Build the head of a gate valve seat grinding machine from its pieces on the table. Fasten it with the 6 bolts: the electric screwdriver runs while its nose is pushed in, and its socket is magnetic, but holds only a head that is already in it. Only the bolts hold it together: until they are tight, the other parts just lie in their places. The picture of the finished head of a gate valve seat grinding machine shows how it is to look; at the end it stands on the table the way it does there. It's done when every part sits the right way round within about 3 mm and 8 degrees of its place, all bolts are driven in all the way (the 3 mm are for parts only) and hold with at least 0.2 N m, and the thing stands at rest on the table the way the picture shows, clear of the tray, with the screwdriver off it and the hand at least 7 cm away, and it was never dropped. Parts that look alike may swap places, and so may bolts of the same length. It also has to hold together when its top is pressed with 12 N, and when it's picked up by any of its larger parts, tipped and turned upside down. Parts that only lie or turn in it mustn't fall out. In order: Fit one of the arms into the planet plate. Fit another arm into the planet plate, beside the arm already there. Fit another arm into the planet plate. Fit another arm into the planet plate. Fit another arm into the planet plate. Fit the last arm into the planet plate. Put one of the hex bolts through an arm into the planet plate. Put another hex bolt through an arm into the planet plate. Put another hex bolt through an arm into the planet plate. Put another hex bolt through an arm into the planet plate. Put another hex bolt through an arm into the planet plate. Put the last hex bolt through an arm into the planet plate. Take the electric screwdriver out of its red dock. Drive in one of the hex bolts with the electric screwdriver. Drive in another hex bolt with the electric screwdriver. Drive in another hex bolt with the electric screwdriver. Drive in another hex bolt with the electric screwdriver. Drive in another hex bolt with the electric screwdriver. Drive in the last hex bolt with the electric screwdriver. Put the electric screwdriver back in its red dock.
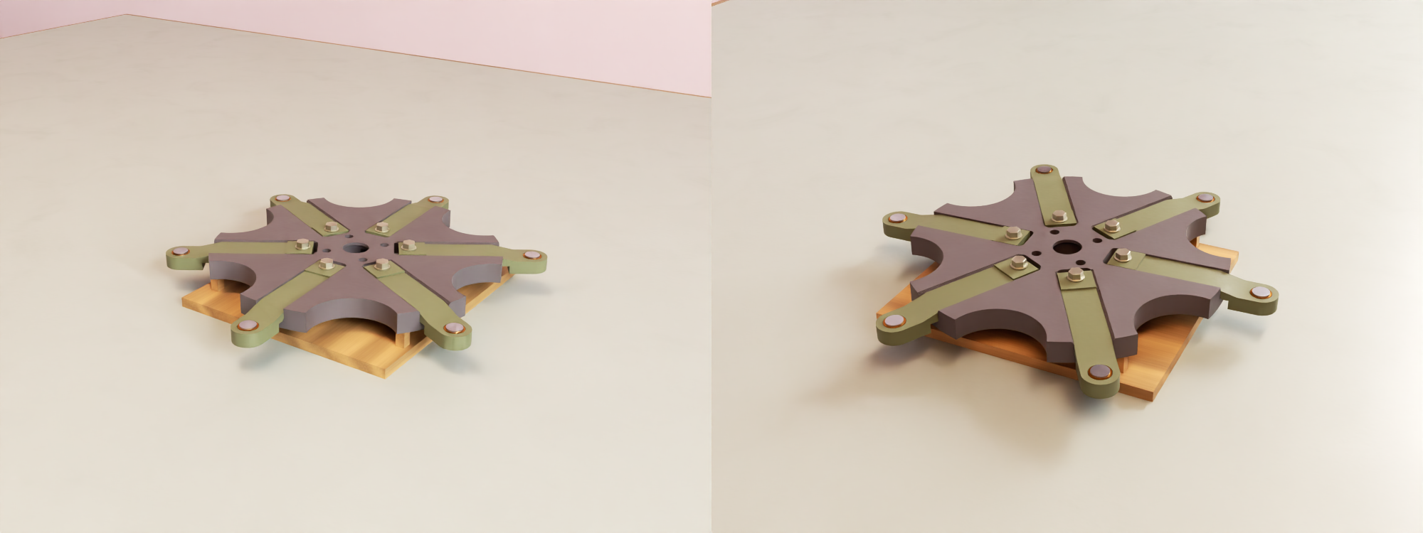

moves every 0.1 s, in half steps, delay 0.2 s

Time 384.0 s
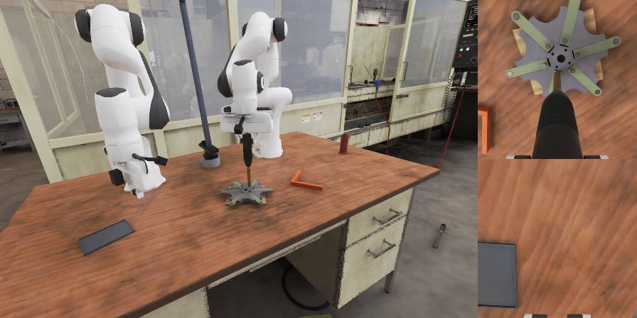C520 R421580396501600500574499433013e390456482 L505566463500600500405500531035e534457562

hold
hold
hold
hold
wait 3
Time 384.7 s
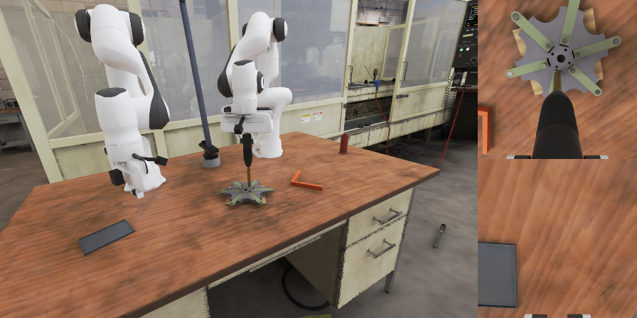C520 R421580396501600500574499433013e390456482 L505566463500600500405500532035e534457562

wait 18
L500504500
L500492500
L498478501
L486474505
L473472507
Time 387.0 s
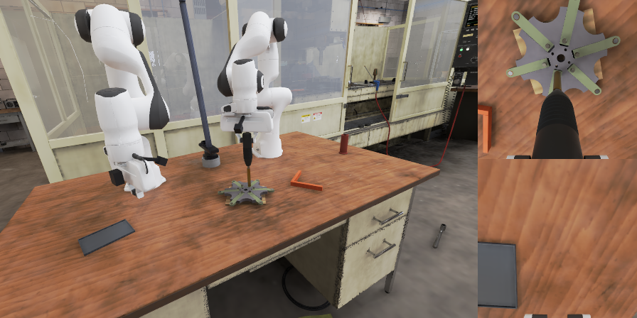C520 R421580396501600500574499433013e390456482 L504565463500600500405500532035e534457564

L469484508
L473494507
L482502505
L489502501
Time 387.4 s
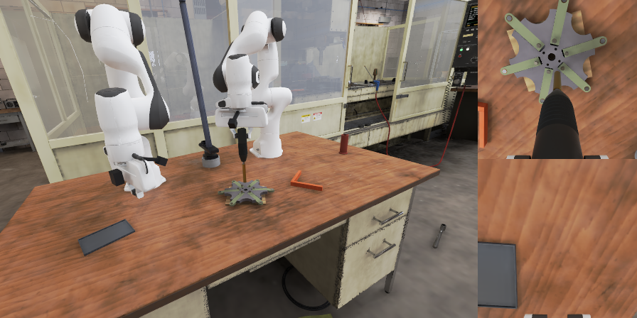C520 R421580396501600500574499433013e390456482 L499561465500600500405500532035e533456566

hold
L500498500
hold
hold
hold
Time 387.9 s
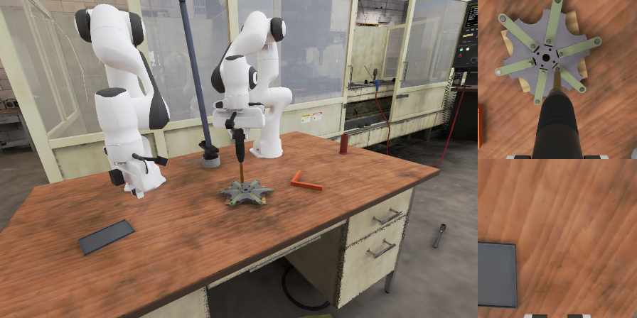C520 R421580396501600500574499433013e390456482 L497562465500600500405500532035e533457565

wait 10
L497500497
L496500493
L496500491
L498502493
L499502498
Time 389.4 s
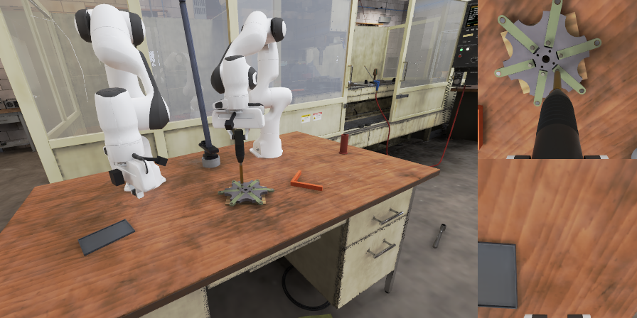C520 R421580396501600500574499433013e390456482 L497562464500600500405500532035e533457564

L500502500
L500502500
L500504500
L500504500
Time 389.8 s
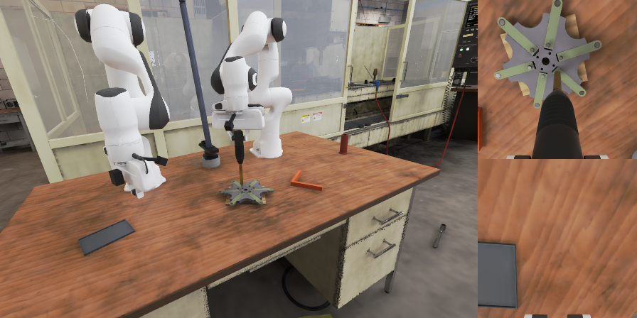C520 R421580396501600500574499433013e390456482 L497563463500600500405500532035e533457563

L500504500
L500506500
L499508502
L499510502
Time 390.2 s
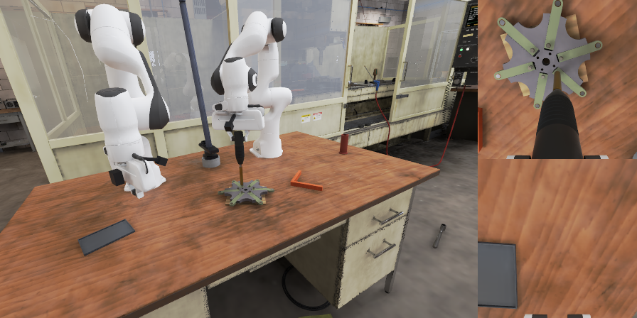C520 R421580396501600500574499433013e390456482 L497564463501600500405501532035e533457562

L499512502
L498512501
L500510500
hold
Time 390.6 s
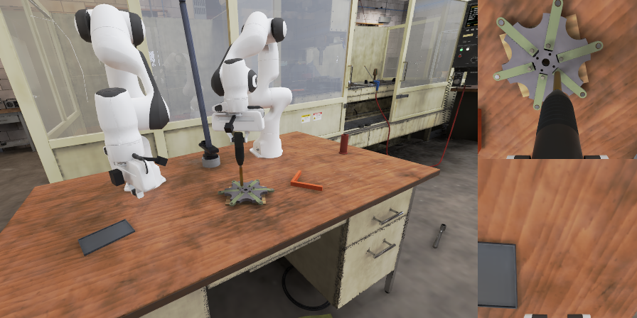C520 R421580396501600500574499433013e390456482 L496565463500600500405500532035e533457562

L501510502
L499510502
hold
L499510502
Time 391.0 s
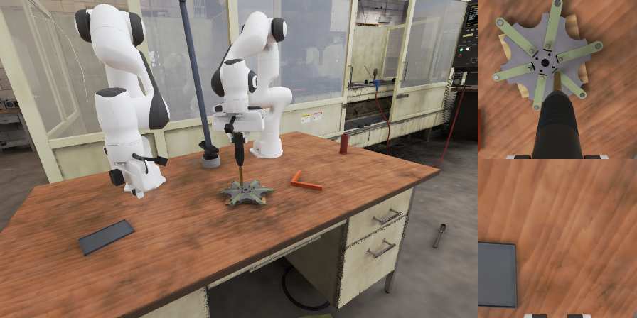C520 R421580396501600500574499433013e390456482 L496565463500600500405500532035e533457561

hold
L499510502
L501512502
hold
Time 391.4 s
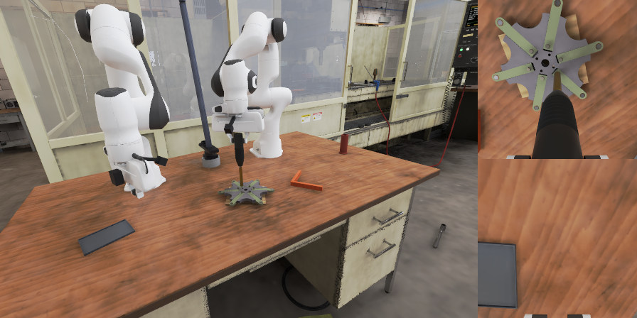C520 R421580396501600500574499433013e390456482 L496565463501600500405501532035e533457561

hold
L499512502
hold
hold
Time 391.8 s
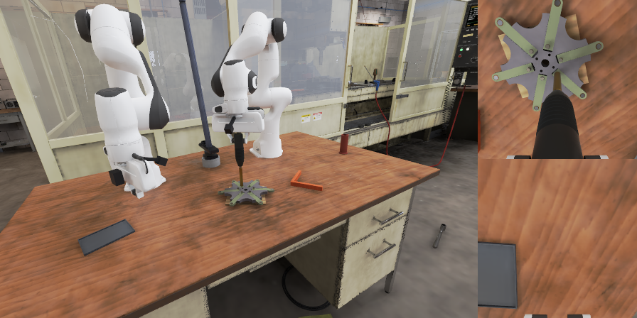C520 R421580396501600500574499433013e390456482 L496566463501600500405501532035e533457561

hold
hold
hold
hold
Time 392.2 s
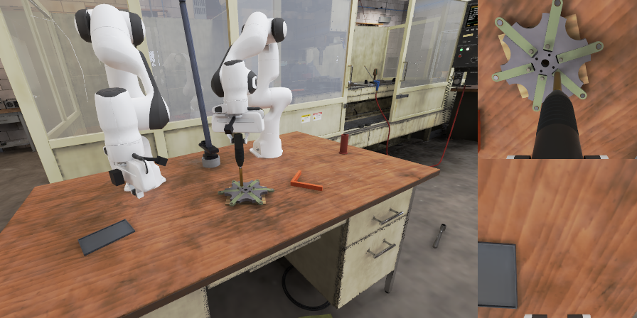C520 R421580396501600500574499433013e390456482 L496566463501600500405501532035e533457561

hold
hold
L501508502
hold
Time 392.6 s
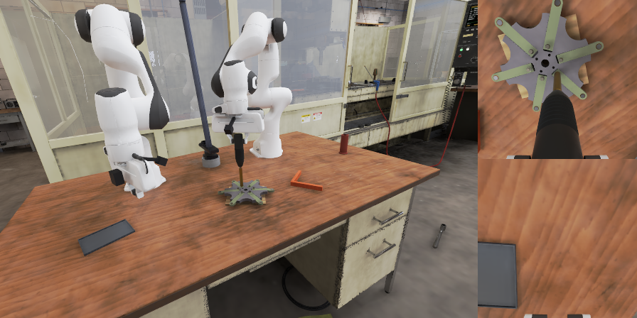C520 R421580396501600500574499433013e390456482 L496566463501600500405501532035e533457561

hold
L502510501
hold
hold
